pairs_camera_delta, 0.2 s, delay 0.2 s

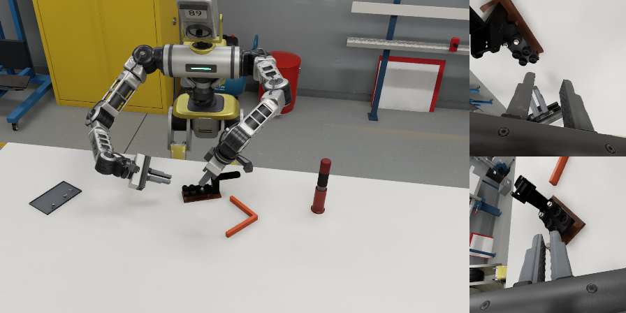R -230 77 1540, 90 26 35, -13 92 -37, 8. L -92 70 1444, -48 58 66, -40 53 -75, 32. Base. Camera 1055, 2 -81 -59

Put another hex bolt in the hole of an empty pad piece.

R: position x=+67 y=+5 z=-1 rotation rx=-26.4 ry=+0.0 rz=-18.0 grip=-8 | L: position x=+0 y=+0 z=+0 | base forward=+0 left=+0 turn_left=+0.0
